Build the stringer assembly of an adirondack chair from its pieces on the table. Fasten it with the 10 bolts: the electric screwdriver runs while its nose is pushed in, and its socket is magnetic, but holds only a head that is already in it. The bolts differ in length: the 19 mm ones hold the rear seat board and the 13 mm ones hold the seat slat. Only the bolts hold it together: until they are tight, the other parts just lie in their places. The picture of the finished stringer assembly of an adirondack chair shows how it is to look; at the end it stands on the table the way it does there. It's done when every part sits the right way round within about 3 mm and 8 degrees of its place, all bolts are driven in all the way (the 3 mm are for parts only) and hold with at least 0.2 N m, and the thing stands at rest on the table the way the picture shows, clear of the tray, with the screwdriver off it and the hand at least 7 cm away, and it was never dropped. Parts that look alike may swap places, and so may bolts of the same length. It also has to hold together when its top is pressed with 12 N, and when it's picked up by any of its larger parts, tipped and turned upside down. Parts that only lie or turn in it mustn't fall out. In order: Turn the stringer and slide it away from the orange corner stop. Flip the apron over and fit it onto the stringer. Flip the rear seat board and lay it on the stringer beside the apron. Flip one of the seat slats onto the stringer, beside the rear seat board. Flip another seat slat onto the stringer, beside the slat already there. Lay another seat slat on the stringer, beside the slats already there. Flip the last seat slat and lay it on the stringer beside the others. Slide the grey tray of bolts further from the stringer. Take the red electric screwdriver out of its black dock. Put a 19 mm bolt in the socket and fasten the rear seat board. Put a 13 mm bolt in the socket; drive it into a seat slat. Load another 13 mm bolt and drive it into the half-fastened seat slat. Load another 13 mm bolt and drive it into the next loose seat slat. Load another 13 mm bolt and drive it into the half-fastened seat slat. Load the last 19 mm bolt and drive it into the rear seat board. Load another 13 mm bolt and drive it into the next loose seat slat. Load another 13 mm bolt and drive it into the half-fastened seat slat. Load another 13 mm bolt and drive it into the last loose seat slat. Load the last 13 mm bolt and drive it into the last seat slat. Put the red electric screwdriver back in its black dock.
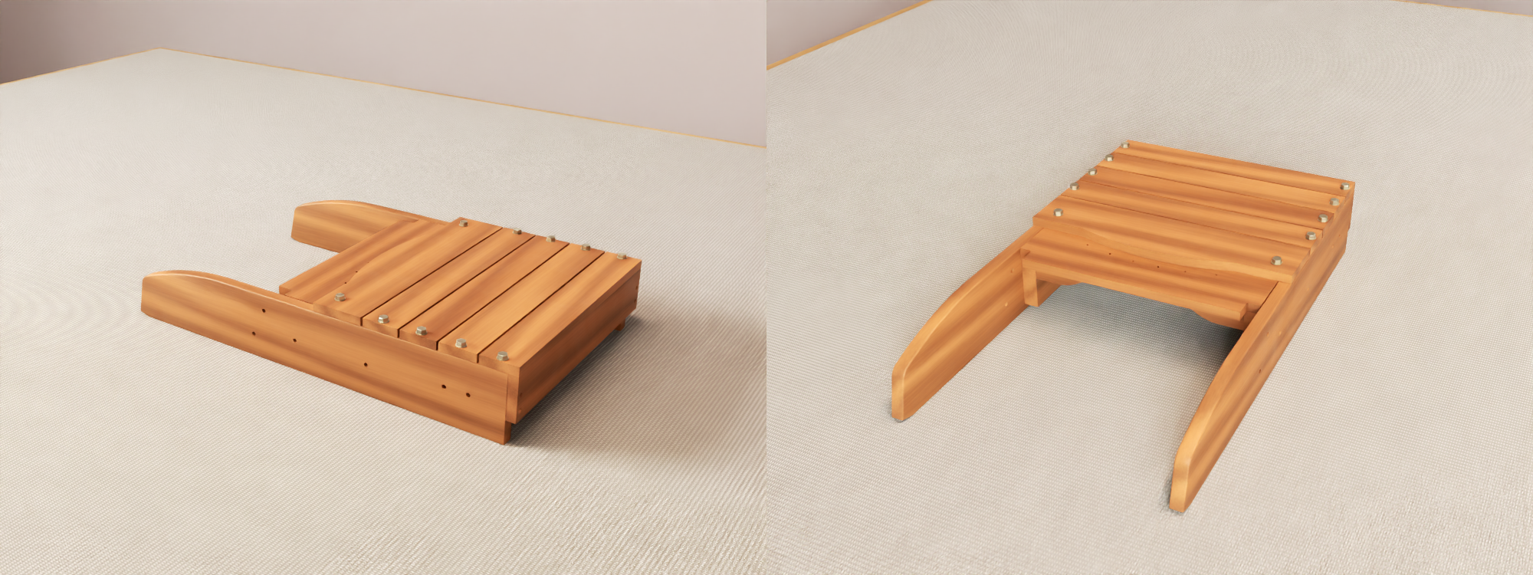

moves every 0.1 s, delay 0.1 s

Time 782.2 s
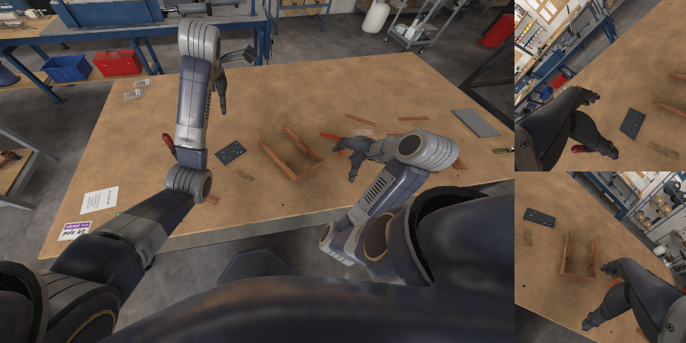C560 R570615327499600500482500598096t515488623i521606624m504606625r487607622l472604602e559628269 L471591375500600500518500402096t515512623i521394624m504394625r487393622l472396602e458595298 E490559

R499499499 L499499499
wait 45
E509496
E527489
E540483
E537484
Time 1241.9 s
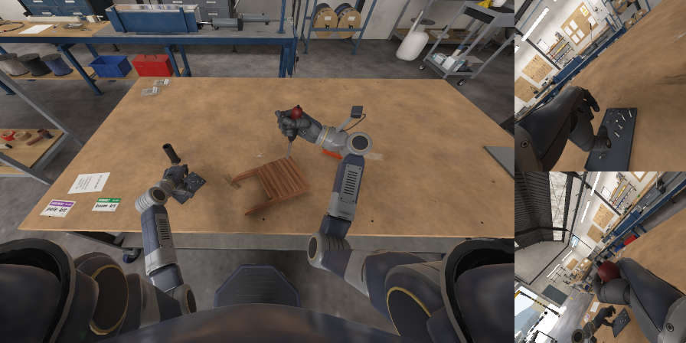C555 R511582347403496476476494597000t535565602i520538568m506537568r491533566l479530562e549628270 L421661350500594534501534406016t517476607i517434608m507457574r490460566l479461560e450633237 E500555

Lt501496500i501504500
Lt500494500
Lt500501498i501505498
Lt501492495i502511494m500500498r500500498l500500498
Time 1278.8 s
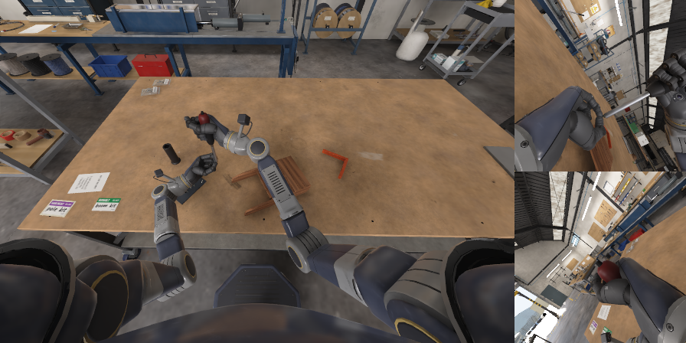C555 R444588348403496476477494597000t535565602i520538568m506537568r491532564l479530562e535625272 L461634352598480501501500400000t516458606i519447608m507455563r490457556l478458551e446632256 E500555

hold
hold
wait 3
R500502498 Lt505484489
R499503498m499506487
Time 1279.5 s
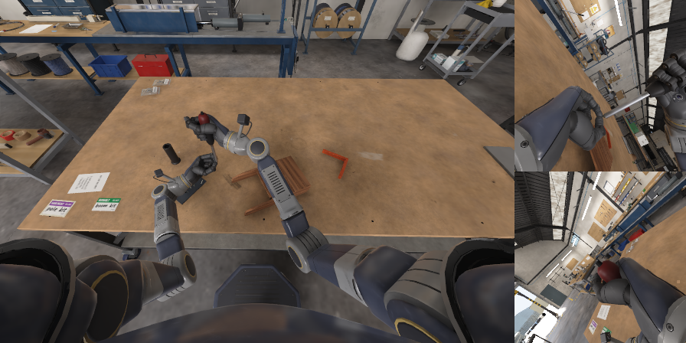C555 R444588348403496476477493597000t535565602i520538568m506537568r491532564l479530562e535625272 L461633352598480501501500400000t516458606i519447608m507455563r490457556l478458551e446632256 E500555

R499504498
R499505498
R500505497
R500504497
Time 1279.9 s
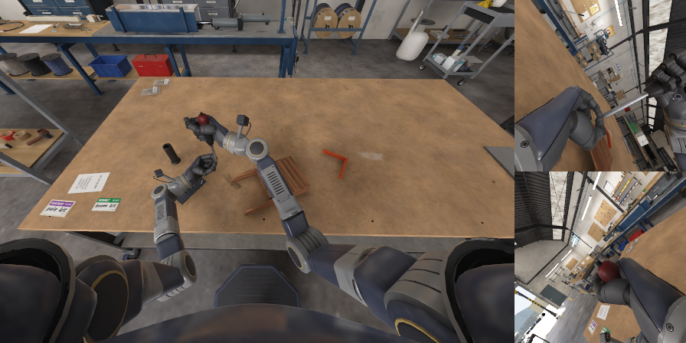C555 R444589348403497476477493597000t535565602i520538568m505537568r491532564l479530562e535625272 L461633352598480501501500400000t517459606i519447608m507455563r490457556l478458551e446632256 E500555

hold
hold
Rm500506488
R501502497
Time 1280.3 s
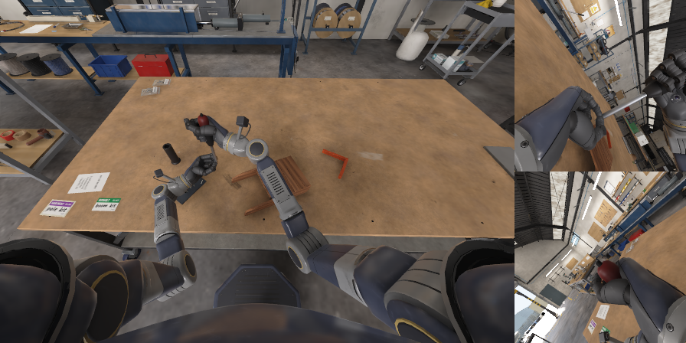C555 R444589347403497476476493597000t535565602i520538568m505537568r491532564l479530562e535625272 L461634352598480501501500400000t517459606i519447608m507455563r490457556l478458551e446632256 E500555

hold
R501501497
R502499498r498509489
R502498499m501506487
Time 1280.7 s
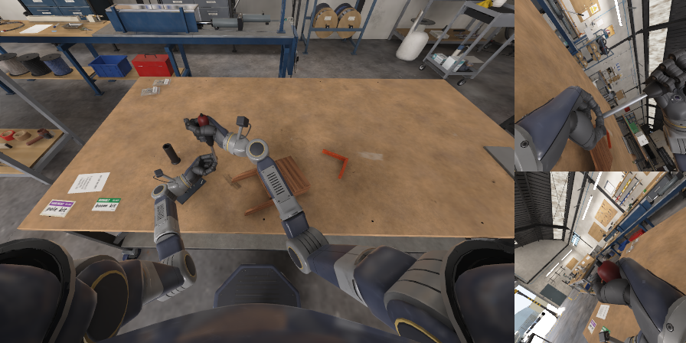C555 R444589347403497476476493597000t535565602i520538568m505537568r491532564l479530562e535625271 L461633352598480501501500400000t517459606i519447608m507455563r490457556l478458551e446632256 E500555

R502498499 Li503514490
R503498499r499509489
Rt498508495
hold
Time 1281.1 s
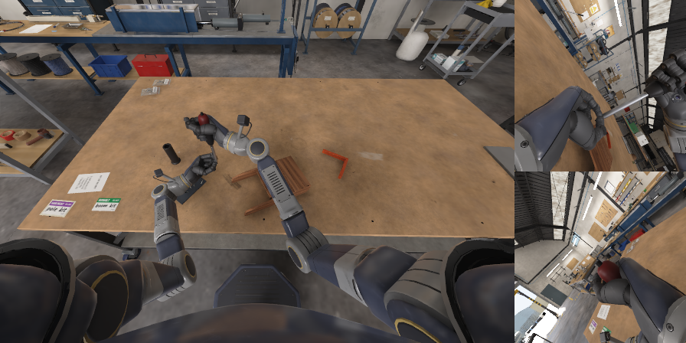C555 R444588347403496476476493597000t535565602i520538568m506537568r490532564l479530562e535625272 L461633352598480501501500400000t517459606i519447608m507455563r490457556l478458551e446632256 E500555

hold
hold
Lt502486490i502513491
Rm500506487 Lt502489493i502510494
Lt501491494i501508495
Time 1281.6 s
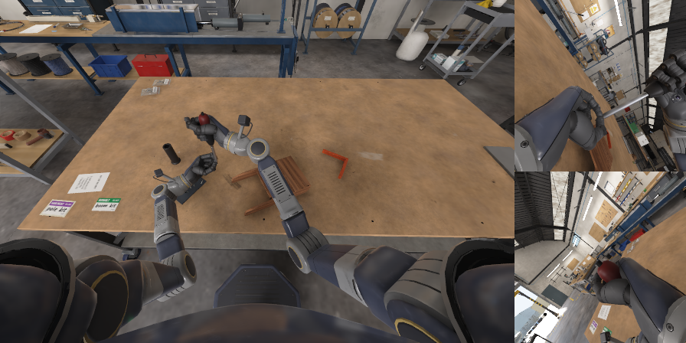C555 R444588347403496476476493597000t535565602i520538568m506537568r491532564l479530562e535625272 L461633352598480501501500400000t518459606i520447608m507455563r490457556l478458551e446632256 E500555

L501499500t501493496i501506496
L501501500t501494496i501505497
L501505499t501495497i501504497
L501509499t501496497i501504498
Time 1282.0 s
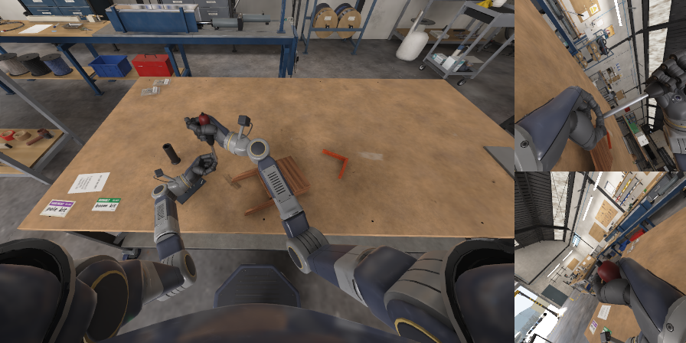C555 R444588347403496476476493597000t535565602i520538568m506537568r491532564l479530562e535625272 L461634352598480501501500400000t517459606i519447608m507455563r490457556l478458551e446632256 E500555

Rt499508494 L500512499i501503498
Ri502508487r500509489 L500512499t500496498m500501501
L501510498i500503498r500500501l500501501
L501507499m500501502
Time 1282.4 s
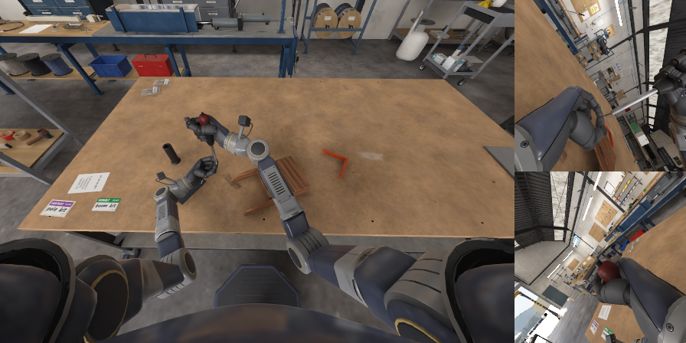C555 R444588347403495476476493597000t535565602i520538568m506537568r491532564l479530562e535625271 L461639352598480501501500400000t518458606i520448607m507455563r490457556l478458551e446631258 E500555

L501503499
Rm499506488 L501498499r500500501l501500501
Ri501508487r499509489
Lm500500501r500501501
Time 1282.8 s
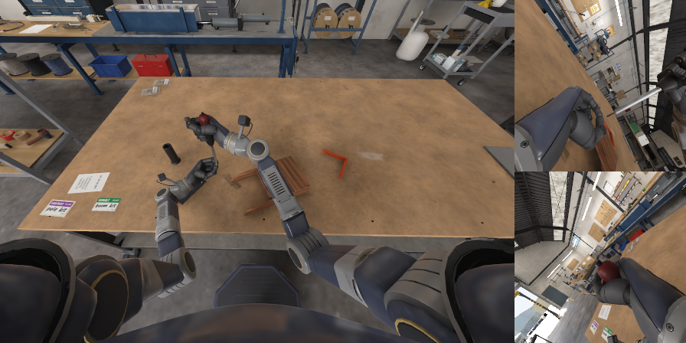C555 R444588347403495476476494597000t535566602i520538568m505537568r491532564l479530562e535625271 L461640352598480501501500400000t517458606i519448607m507456564r490457557l478459552e446631258 E500555

hold
hold
Rt498507495
Rm500506487 L501500498
L501501498
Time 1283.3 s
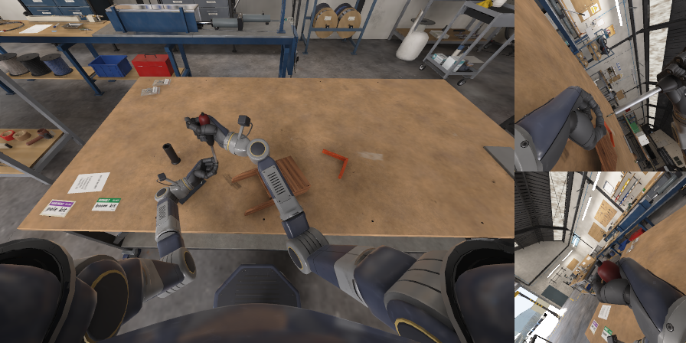C555 R444588347403495476476494597000t535566601i520538568m505537568r491532564l479530562e535625271 L461640352598480501501500400000t517458606i519448607m507456565r490458558l479459553e446631258 E500555

Rt499507496 L501501498t500498499
Ll500501501
Rm501506488
hold
Lm500500501
hold
